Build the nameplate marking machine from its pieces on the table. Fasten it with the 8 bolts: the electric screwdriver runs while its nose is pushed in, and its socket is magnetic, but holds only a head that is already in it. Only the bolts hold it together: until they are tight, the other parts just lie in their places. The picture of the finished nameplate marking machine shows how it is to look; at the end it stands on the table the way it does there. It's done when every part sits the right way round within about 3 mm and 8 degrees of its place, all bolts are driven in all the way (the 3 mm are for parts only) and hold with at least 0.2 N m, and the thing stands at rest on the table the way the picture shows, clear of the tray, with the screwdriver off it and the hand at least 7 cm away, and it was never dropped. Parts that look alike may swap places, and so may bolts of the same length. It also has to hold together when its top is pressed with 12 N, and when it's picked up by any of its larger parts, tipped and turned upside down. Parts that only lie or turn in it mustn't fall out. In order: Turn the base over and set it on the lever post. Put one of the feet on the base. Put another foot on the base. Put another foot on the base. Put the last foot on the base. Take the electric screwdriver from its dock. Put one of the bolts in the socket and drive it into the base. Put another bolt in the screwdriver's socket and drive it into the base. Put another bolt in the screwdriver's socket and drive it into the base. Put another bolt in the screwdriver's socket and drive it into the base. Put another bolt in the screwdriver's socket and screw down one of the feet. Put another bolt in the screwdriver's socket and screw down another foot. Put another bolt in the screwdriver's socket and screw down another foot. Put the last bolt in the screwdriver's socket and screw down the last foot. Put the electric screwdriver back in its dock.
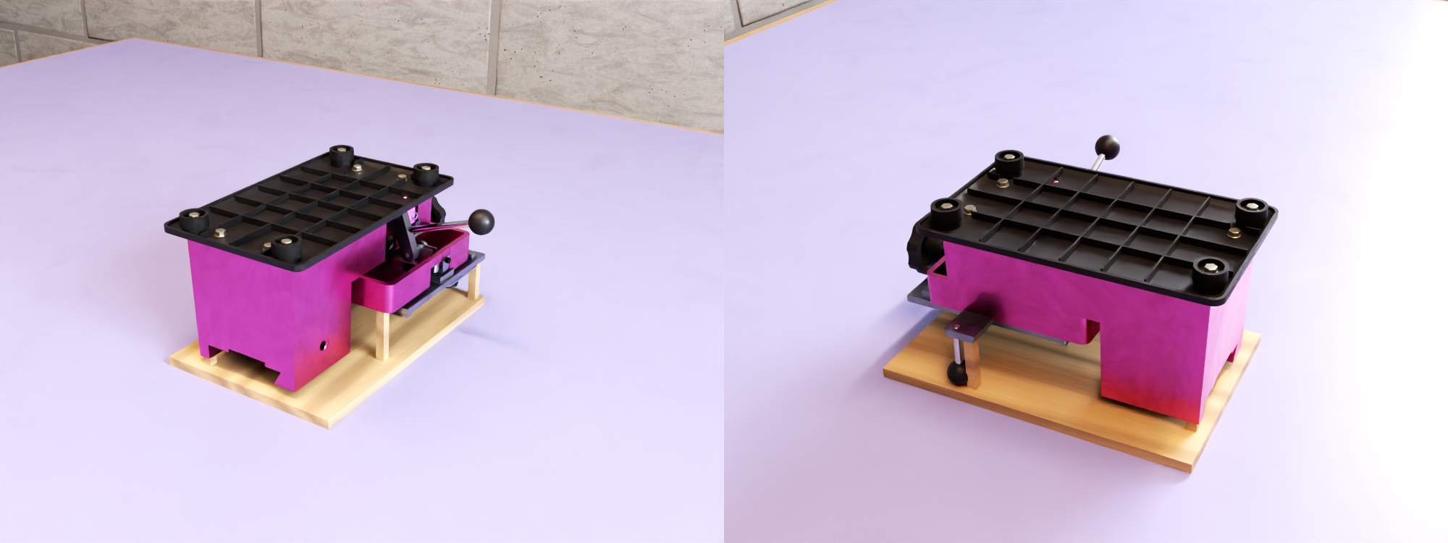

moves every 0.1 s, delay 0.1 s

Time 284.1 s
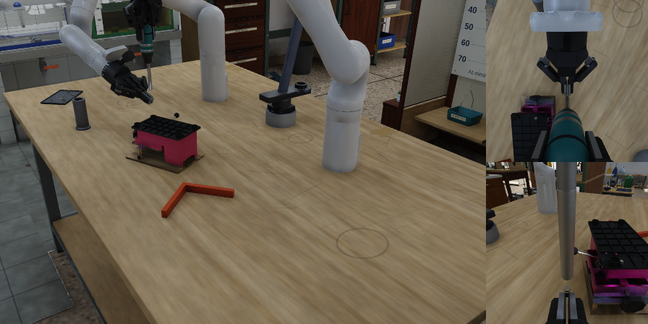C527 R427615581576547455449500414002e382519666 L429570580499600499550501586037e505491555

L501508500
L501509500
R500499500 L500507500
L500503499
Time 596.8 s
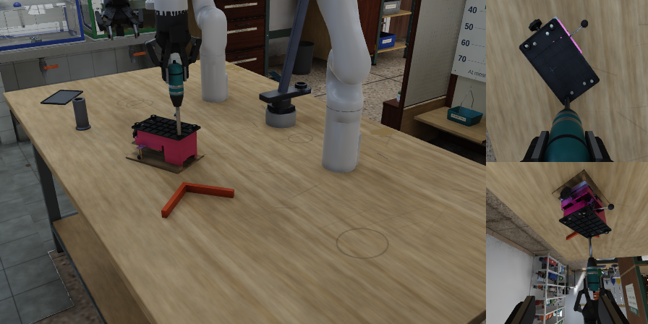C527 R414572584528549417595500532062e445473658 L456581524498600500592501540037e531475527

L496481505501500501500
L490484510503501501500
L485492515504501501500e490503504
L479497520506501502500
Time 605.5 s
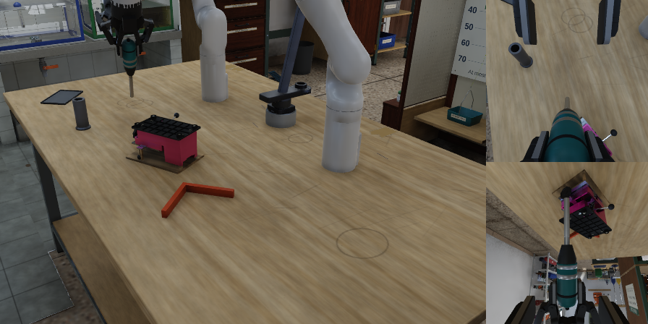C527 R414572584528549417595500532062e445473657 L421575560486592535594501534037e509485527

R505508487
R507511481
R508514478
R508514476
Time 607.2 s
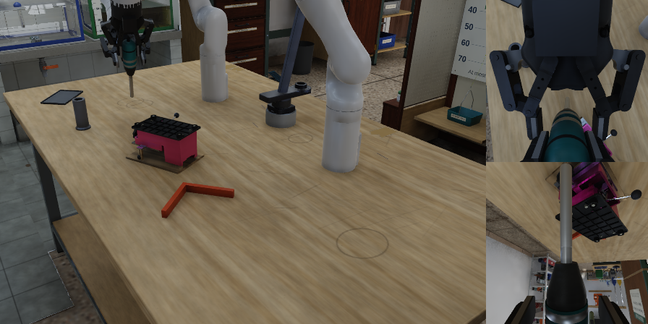C527 R422585562528549417595500532062e437477646 L421575560486592535594501534037e509485527

R500500500500500500460
R500500500500500500460
R500500500500500500490
R500500500500500500490
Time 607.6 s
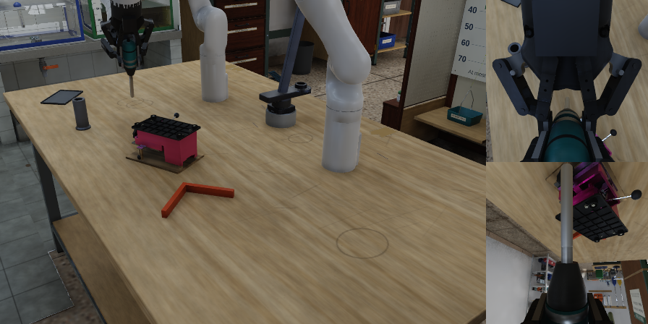C527 R422585562528549417595500532036e437477646 L421575560486593535594501534037e509485527

R500500500500500500490
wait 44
L500500500500500500520
hold
hold
hold
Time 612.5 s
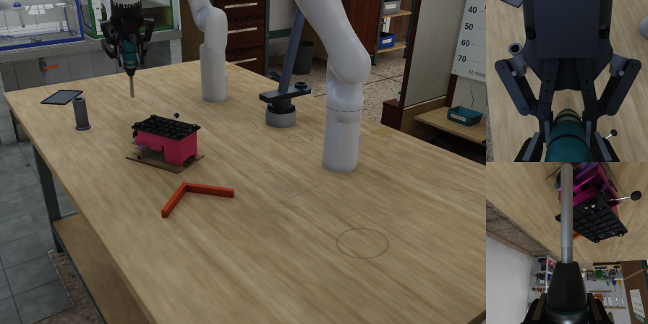C527 R422586562528549417595500532036e437477646 L421575560486592535594501534056e509485527

L500500499
L501497498
L501491496
L502483494
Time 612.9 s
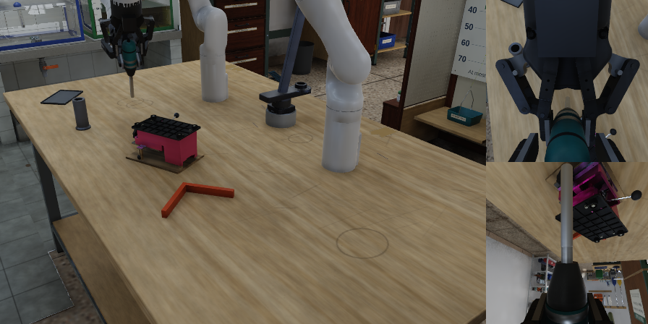C527 R422585562528549417595500532036e437477646 L422573559486593535594501534057e509484526

L503477491
L506475488
L508478484499500499500
R499500501 L512486481498500499500
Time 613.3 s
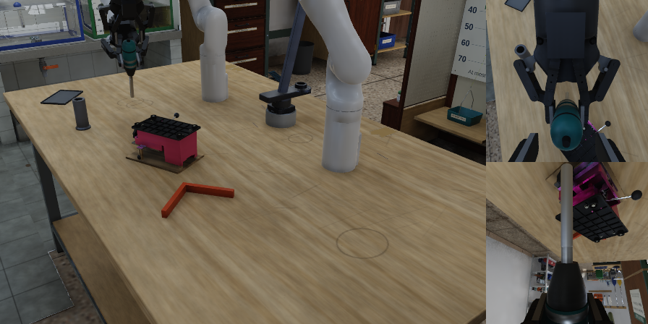C527 R422585562528549417595500532036e437477646 L423565555486593535594501534057e512483525

R497500502 L517495479497500499500
R491500505498502500500 L523503474496500498500e517492500
R485499509497504499500 L527506468495500498500
R478499515496505498500 L531508464495500498500
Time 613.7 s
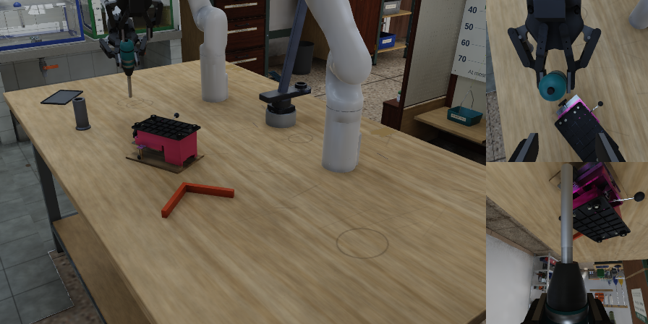C527 R418586564525547416596500529036e435478647 L433563543488595530594501534057e520479524

R472498519494506498500 L534508461494500497500
R464498523492508498500 L534508460493500497500
R460498526491510498500 L534508461493500497500
R456499528491511498500 L534508460494500497500
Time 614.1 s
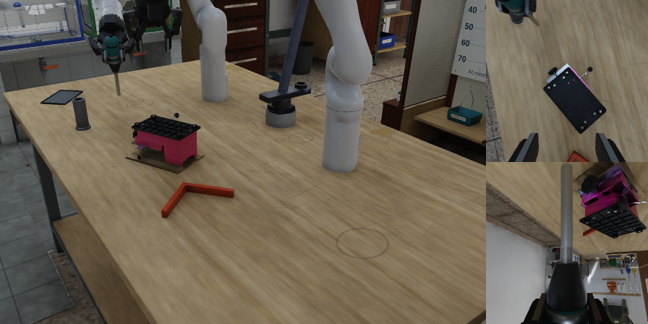C527 R404585573516538409598500518036e425482650 L447567526491597521594501534057e530475522

R456499528491510498500 L535509459494500497500
R455499528490510499500 L535509459494500497500
R456499527490510500500 L535508461493500497500
R459499526491510500500 L535508460493500498500
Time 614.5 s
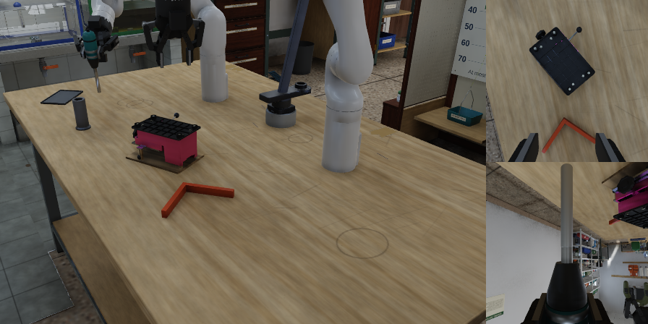C527 R385585585502524403600500503036e411489657 L462571509495599512594501534057e539473521

R463498524492509500500 L535508461494500498500
R469498520493508500500e480515510 L532508463494500497500
R477499515495506500500 L528507468494500498500
R485502509496504500500 L523505473495500498500
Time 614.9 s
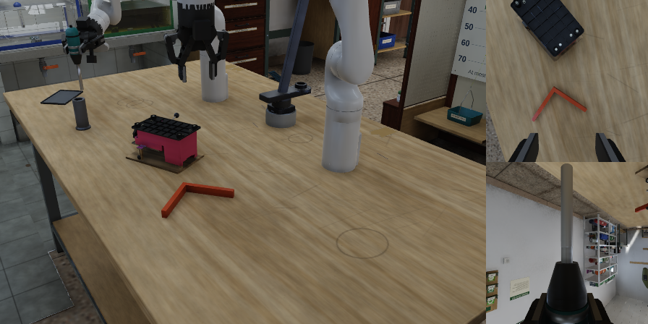C527 R372584593491515401600500491036e402495662 L476574493497600504594501534057e546471522

R491504505 L518504479496500498500
R496506502499501500500 L512503487
R498504500 L508501491
L503500496499500500500
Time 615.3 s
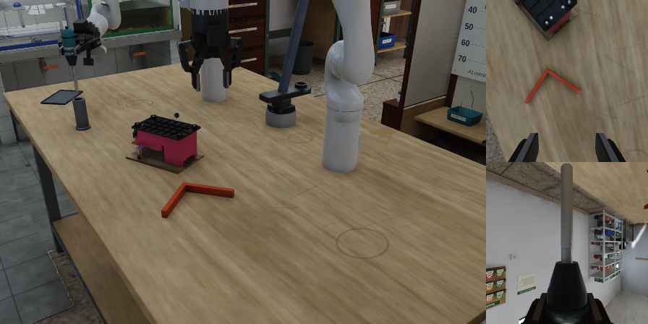C527 R369586595489513401599500489036e399498663 L482576486499600501594501534057e548471522

R501500500
hold
hold
hold
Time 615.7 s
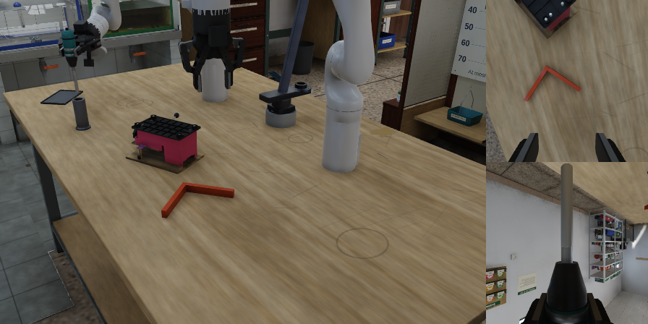C527 R369587595489513401599500489036e399498663 L482576486499600500594501534057e548471522

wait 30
R500502500
R500505500
R500513500
R500521500
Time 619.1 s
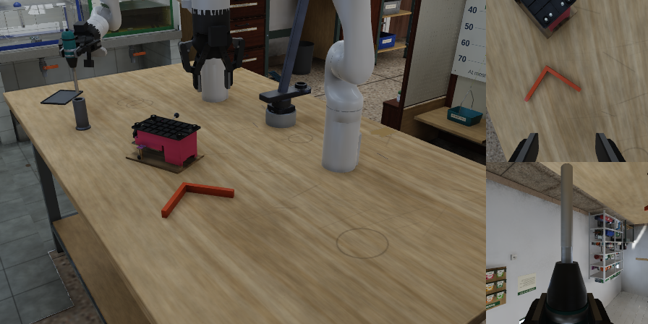C527 R369588595489513401599500489036e397500663 L482576486499600500594501534057e548471522

R500528500
R500530500
R500531500
R500532501
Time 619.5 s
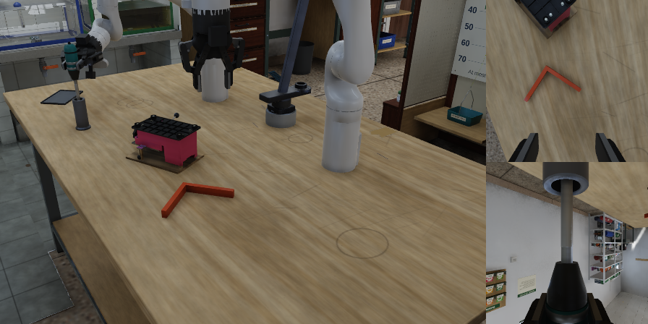C527 R369600595489513401599500489036e387511663 L482576486499600500594501534057e548471522

R500529501
R500523501
R500516500
R500512500
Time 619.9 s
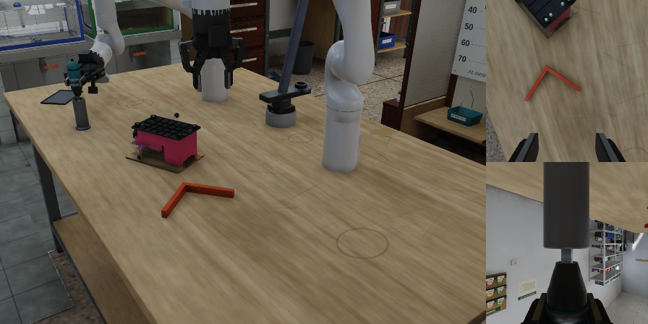C527 R369611595489512401599500489036e380521664 L482576486499600500594501534057e548471522

R500509500
R500506500
R500503500
R500501500
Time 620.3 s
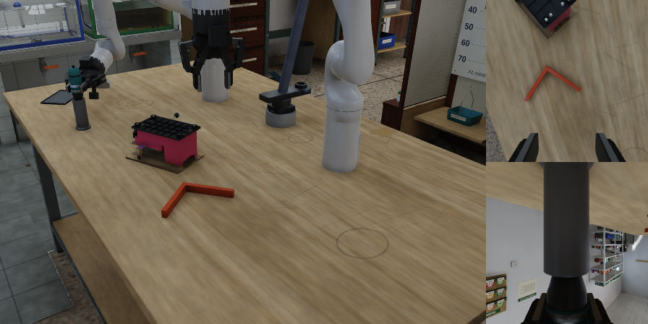C527 R369615595489512401599500489036e379524664 L482576486499600500594501534057e548471522

R500501500500500500526
hold
hold
hold
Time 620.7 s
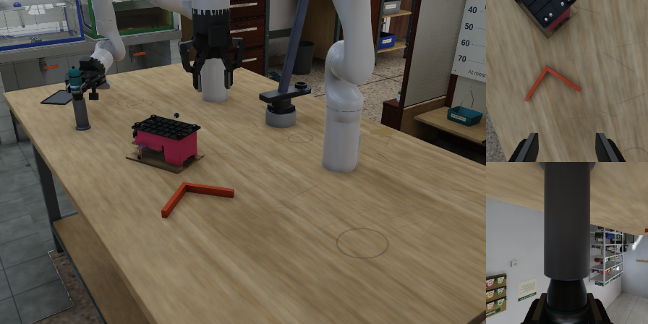C527 R369615595489512401599500489050e379524664 L482576486499600500594501534057e548471522

R500500500
hold
hold
hold
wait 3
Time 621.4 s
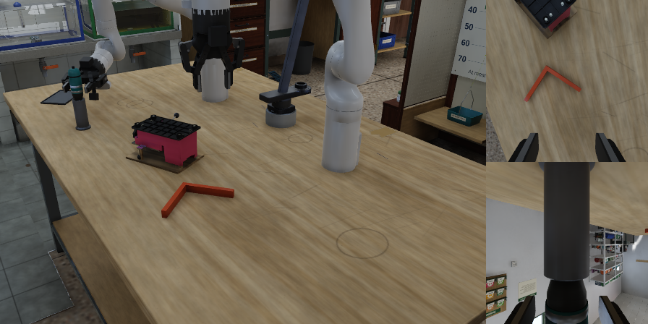C527 R369615595489512401599500489062e379524664 L482576486499600500594501534057e548471522

hold
R500500501
R501500505
R501500511
R502500519
R502500525
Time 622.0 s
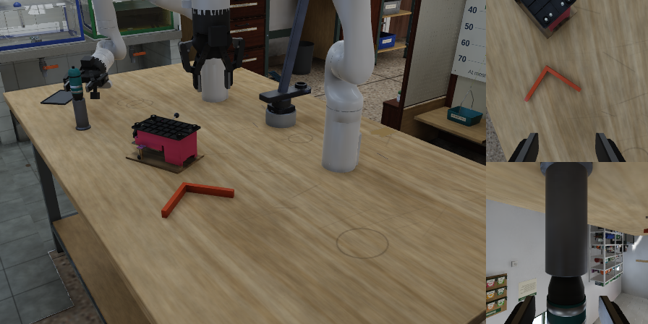C527 R370615599489513401599500489062e379524667 L482576486499600500594501534057e548471522

R503500528
R502497525
R502491519
R501485513
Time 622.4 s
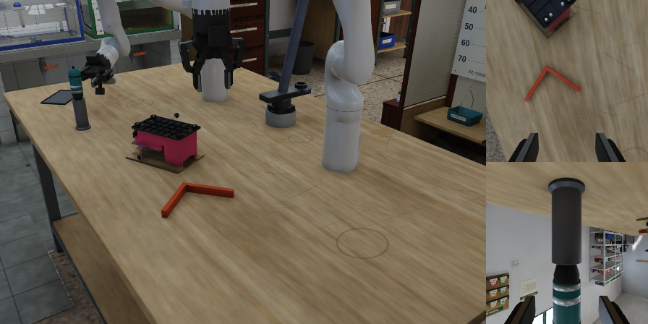C527 R371614609489512401599500489062e380523674 L482576486499600500594501534057e548471522

R501486508
R500490504
hold
R500499500
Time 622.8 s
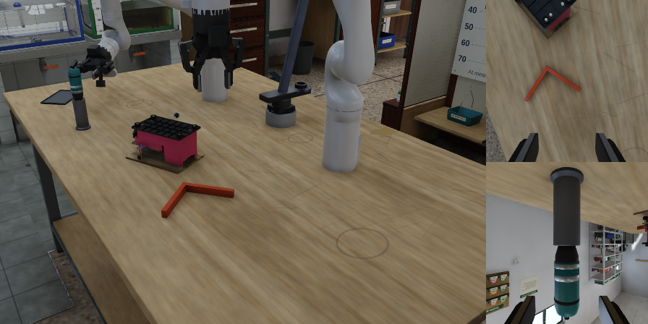C527 R371609612489513401599500489062e382519675 L482576486499600500594501534057e548471522

hold
hold
hold
hold
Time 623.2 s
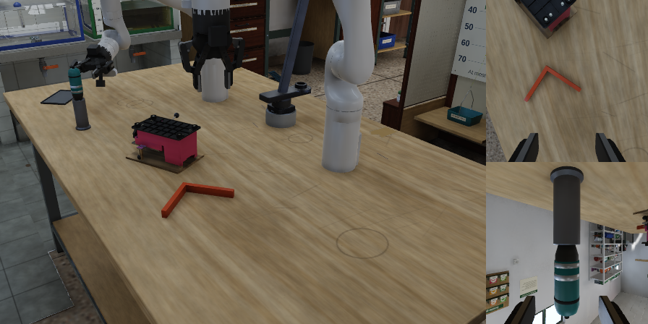C527 R371609612489512401599500489062e382519675 L482576486499600500594501534057e548471522

hold
hold
hold
hold
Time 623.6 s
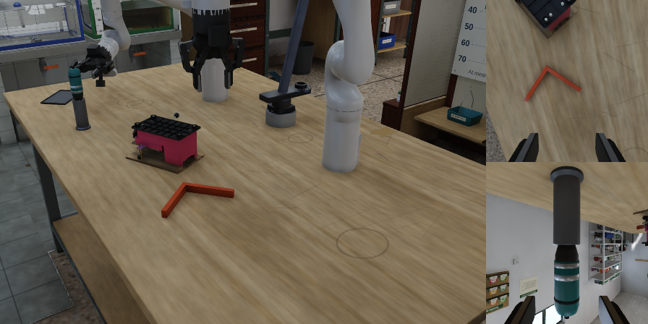C527 R371609612489512401599500489062e382519675 L482576486499600500594501534057e548471522

done
